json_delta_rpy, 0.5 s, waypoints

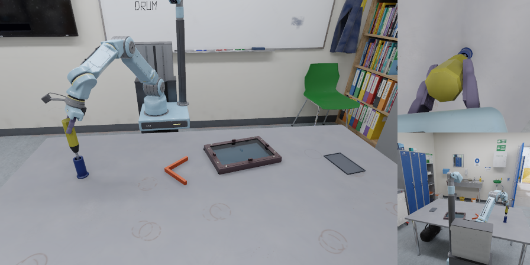R 679 -302 991, 25 -42 -87, -87 -50 -1, 34. Base. Camera 1560 112 1414, -87 10 -48, 12 99 0

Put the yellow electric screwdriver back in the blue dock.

{"arm": {"position": {"x": -0.4, "y": 0.6, "z": -37.7}, "rotation": {"roll": 0.1, "pitch": -0.1, "yaw": 0.1}, "grip": 0.34}}
